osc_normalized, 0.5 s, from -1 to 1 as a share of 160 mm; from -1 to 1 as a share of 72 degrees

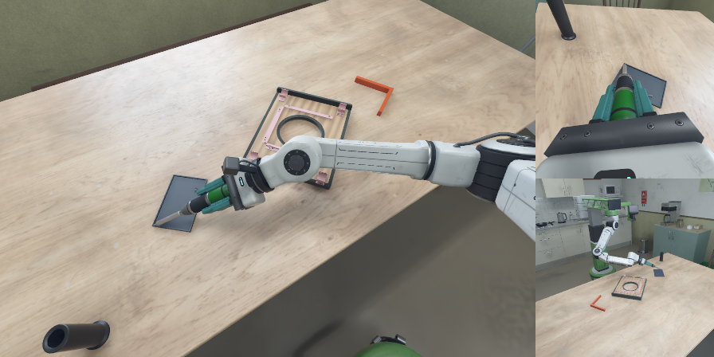R 758 156 91, 32 80 -51, 94 -19 30, 31. Base. Head -31 59. Camera 500 160 558, 44 -27 -86, -52 -85 0

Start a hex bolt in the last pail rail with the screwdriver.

[-0.003, 0.001, 0.006, 0.173, 0.433, -0.291, 1.00, 0.000, 0.000, 0.000, 0.000, 0.000]
